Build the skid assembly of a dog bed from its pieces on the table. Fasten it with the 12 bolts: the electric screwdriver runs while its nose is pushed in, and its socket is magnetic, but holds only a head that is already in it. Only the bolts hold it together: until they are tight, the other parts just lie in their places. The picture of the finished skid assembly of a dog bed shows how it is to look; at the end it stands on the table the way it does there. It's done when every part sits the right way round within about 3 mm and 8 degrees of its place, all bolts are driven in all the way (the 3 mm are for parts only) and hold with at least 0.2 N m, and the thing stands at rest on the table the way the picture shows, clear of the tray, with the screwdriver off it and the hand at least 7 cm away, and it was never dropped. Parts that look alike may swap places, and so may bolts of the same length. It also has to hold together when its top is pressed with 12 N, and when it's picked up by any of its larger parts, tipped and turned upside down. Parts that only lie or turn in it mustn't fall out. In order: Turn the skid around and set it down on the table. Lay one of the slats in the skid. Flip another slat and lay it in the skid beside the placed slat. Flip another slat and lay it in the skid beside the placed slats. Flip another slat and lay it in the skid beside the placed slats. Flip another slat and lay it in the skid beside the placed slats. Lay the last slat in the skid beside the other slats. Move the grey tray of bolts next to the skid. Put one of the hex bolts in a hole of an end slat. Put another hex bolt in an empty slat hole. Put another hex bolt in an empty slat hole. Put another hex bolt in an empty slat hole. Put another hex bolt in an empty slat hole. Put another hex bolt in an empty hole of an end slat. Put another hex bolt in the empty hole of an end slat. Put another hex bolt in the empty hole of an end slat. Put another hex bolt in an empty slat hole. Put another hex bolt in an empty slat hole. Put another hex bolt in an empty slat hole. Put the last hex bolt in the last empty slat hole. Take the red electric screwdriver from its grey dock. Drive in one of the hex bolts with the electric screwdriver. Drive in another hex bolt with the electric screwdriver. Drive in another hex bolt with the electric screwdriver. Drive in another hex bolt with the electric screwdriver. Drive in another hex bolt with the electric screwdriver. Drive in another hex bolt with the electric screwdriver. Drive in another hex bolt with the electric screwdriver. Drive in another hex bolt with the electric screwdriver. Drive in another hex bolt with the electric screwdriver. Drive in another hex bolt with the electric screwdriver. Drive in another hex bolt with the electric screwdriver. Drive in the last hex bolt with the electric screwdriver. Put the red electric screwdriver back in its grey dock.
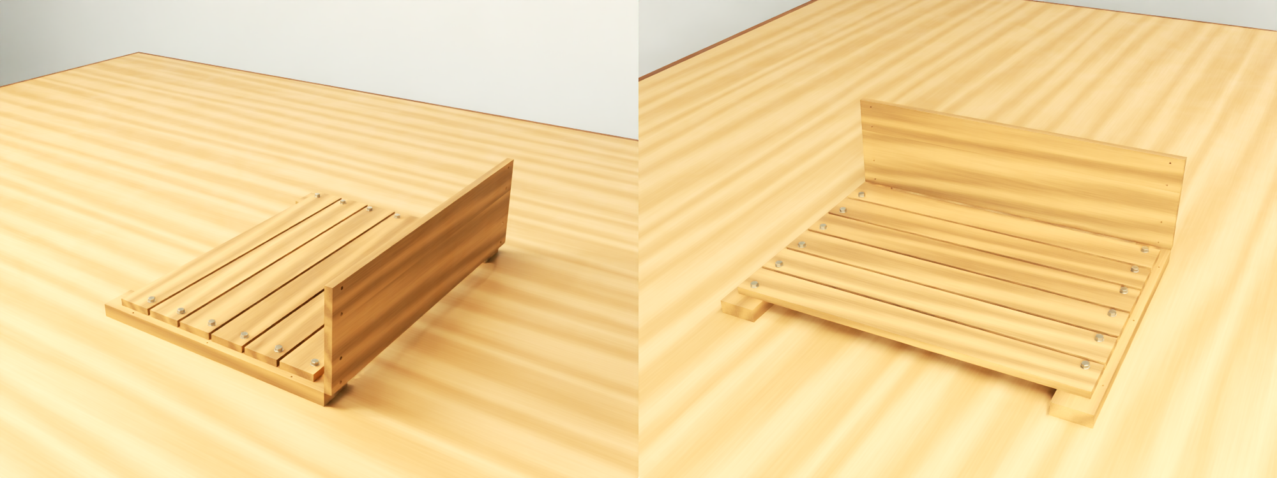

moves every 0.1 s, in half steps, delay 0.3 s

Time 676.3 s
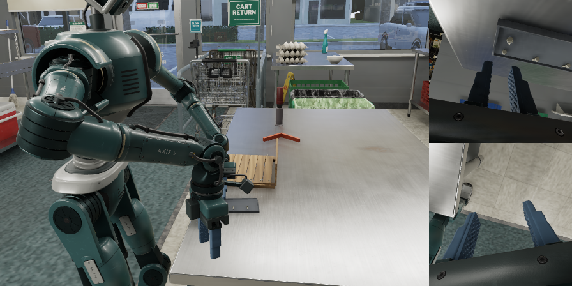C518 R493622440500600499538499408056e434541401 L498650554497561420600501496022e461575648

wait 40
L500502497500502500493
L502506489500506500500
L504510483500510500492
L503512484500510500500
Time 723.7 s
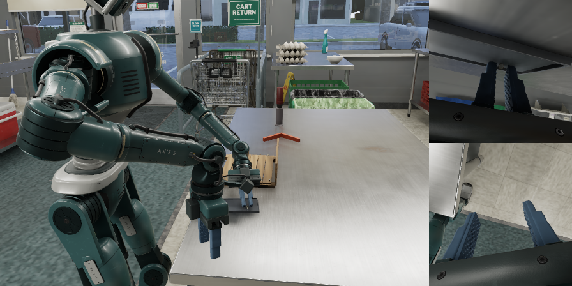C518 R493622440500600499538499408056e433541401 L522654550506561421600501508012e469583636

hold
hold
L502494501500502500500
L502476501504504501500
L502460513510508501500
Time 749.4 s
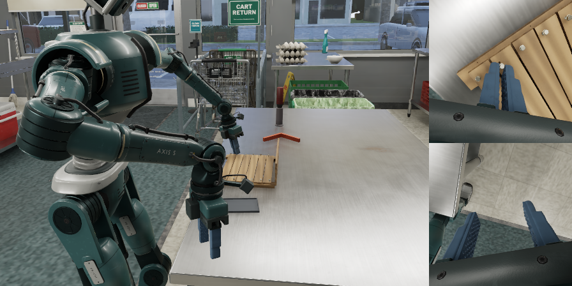C518 R493622440500600499538499408056e433541401 L518650667524597502556487418005e450546664

hold
L505506504
L505504504
L505504504
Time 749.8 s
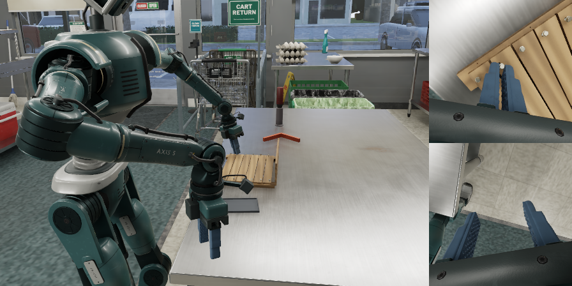C518 R493622440500600499538499408056e433541401 L518650667524597502556488418005e450546664

L505500504
L505500504502500494500
L502500501506500490500
L497502500509500487500
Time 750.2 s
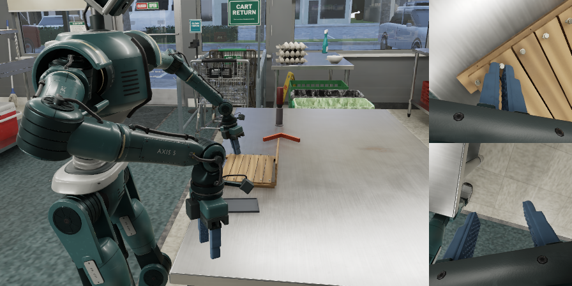C518 R493622440500600499538499408056e433541401 L519651668524597501556488418005e450547664

L497502500512500486500
L497504500512500486500
L497504497509500487500
L497504497505500491500
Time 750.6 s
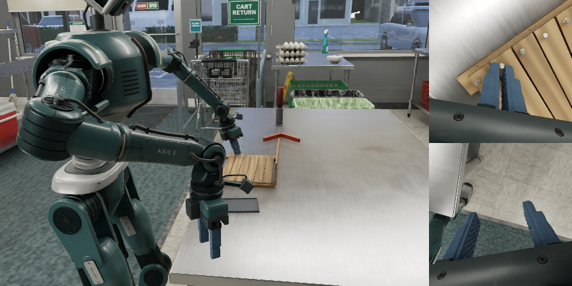C518 R493622440500600499538499408056e433541401 L519651668533594508555488417005e448545664

L498502499503500497500
hold
hold
hold
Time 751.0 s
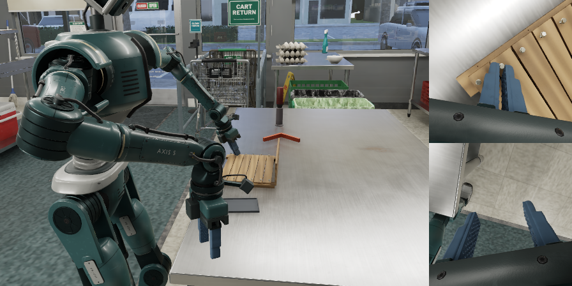C518 R493622440500600499538499408056e433541401 L519651667539591512554488417005e447544665

hold
hold
hold
hold
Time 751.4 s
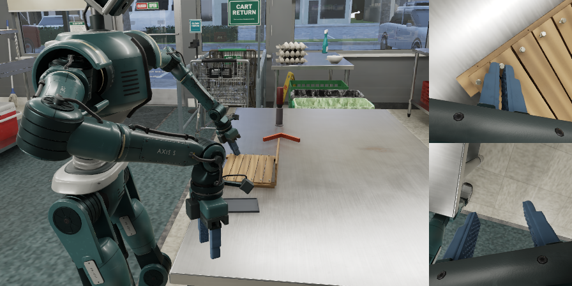C518 R493622440500600499538499408056e433541401 L519651667539591512554488417005e447544665

hold
hold
hold
hold
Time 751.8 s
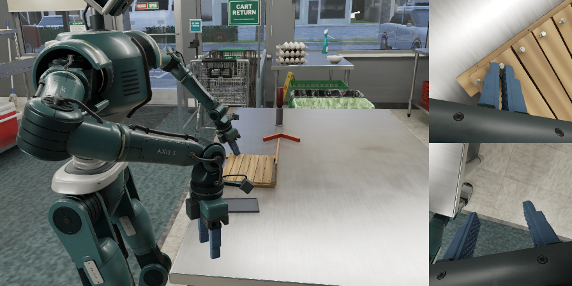C518 R493622440500600499538499408056e433541401 L519651667539591512554488417005e447544665

hold
hold
hold
hold
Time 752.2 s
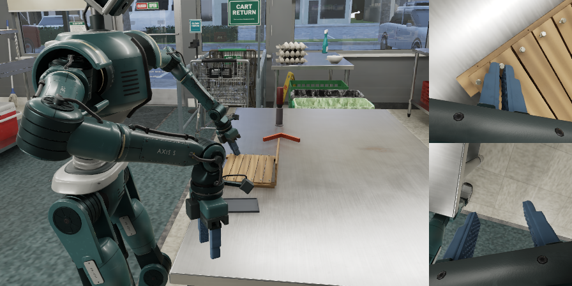C518 R493622440500600499538499408056e433541401 L519651667539591512554488417005e447544665

hold
hold
hold
hold
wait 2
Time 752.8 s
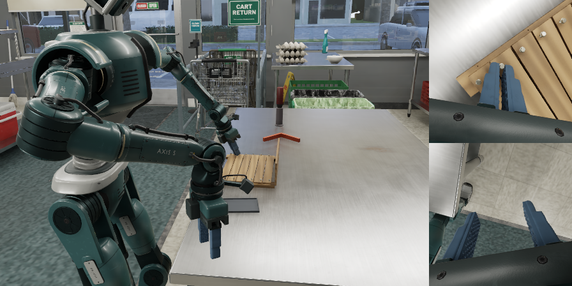C518 R493622440500600499538499408056e433541401 L519651667539591512554488417005e447544665

hold
hold
hold
hold
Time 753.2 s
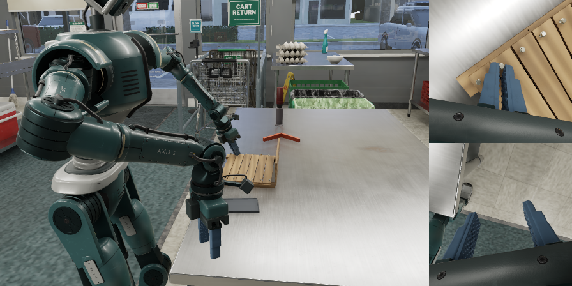C518 R493622440500600499538499408056e433541401 L519651667539591512554488417005e447544665

hold
hold
hold
hold
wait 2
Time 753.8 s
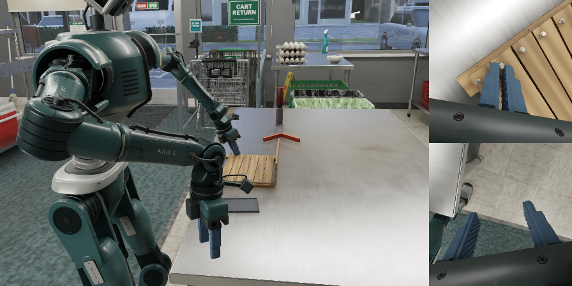C518 R493622440500600499538499408056e433541401 L519651667539591512554488417005e447544665

hold
hold
hold
hold
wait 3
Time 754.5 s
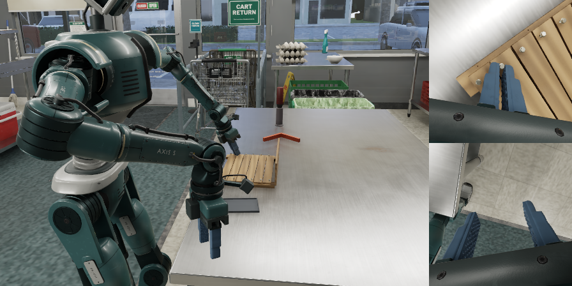C518 R493622440500600499538499408056e433541401 L519651667539591512554488417005e447544665

hold
hold
hold
hold
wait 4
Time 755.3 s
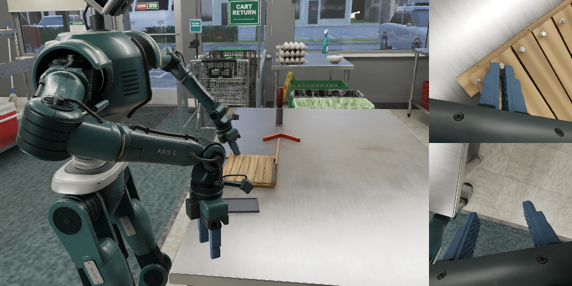C518 R493622440500600499538499408056e433541401 L519651667539591512554488417005e447544665

hold
hold
hold
hold
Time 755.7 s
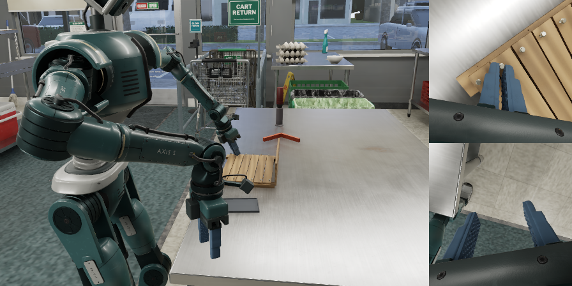C518 R493622440500600499538499408056e433541401 L519651667539591512554488417005e447544665

hold
hold
hold
hold
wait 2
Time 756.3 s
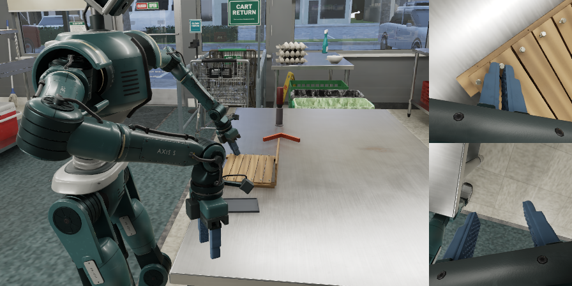C518 R493622440500600499538499408056e433541401 L519651667539591512554488417005e447544665

hold
hold
hold
hold
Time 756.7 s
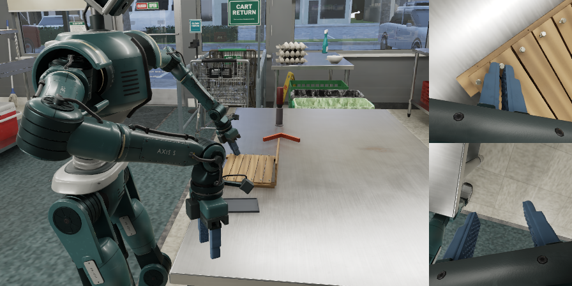C518 R493622440500600499538499408056e433541401 L519651667539591512554488417005e447544665

hold
hold
hold
hold
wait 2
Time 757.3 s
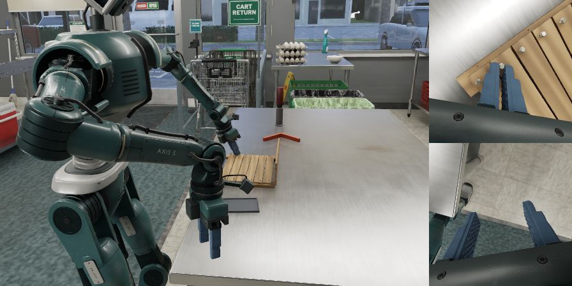C518 R493622440500600499538499408056e433541401 L519651667539591512554488417005e447544665

hold
hold
hold
hold
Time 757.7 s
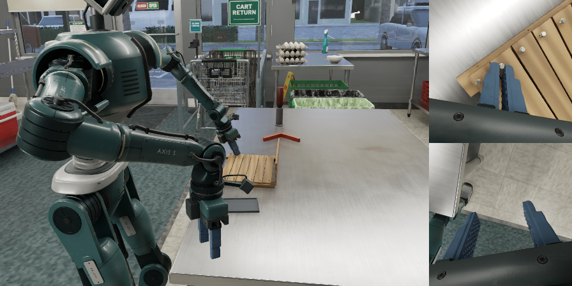C518 R493622440500600499538499408056e433541401 L519651667539591512554488417005e447544665

hold
hold
hold
hold
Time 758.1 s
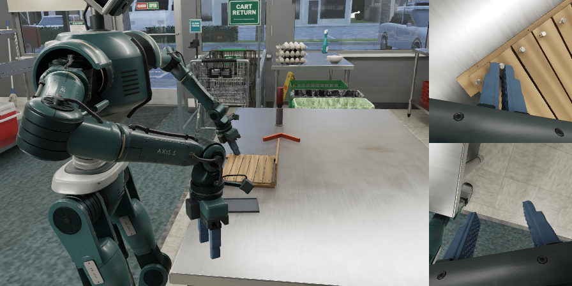C518 R493622440500600499538499408056e433541401 L519651667539591512554488417005e447544665

hold
hold
hold
hold
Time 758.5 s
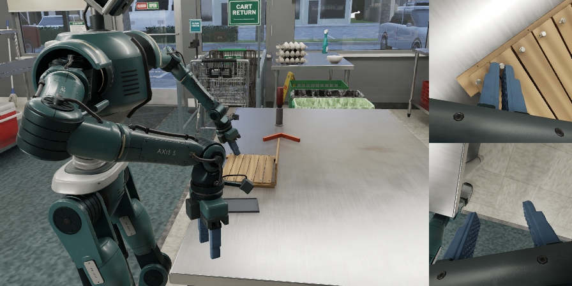C518 R493622440500600499538499408056e433541401 L519651667539591512554488417005e447544665

hold
hold
hold
hold
hold
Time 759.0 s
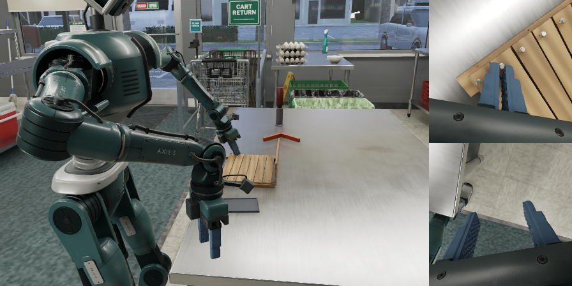C518 R493622440500600499538499408056e433541401 L519651667539591512554488417005e447544665

hold
hold
hold
hold
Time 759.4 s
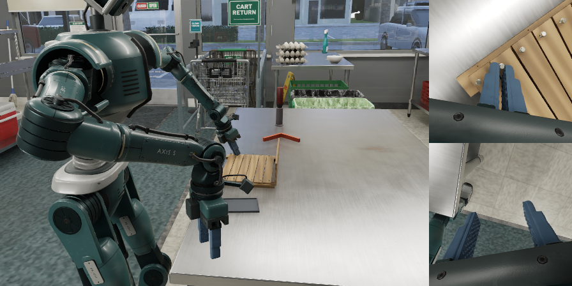C518 R493622440500600499538499408056e433541401 L519651667539591512554488417005e447544665

hold
hold
hold
hold
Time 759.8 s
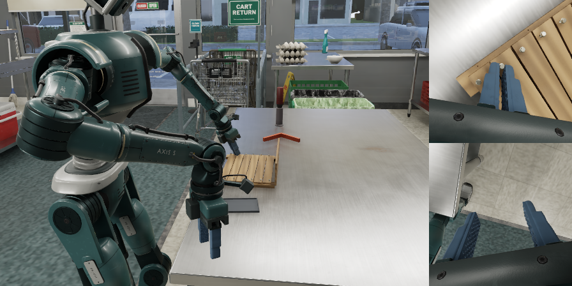C518 R493622440500600499538499408056e433541401 L519651667539591512554488417005e447544665

hold
hold
hold
hold
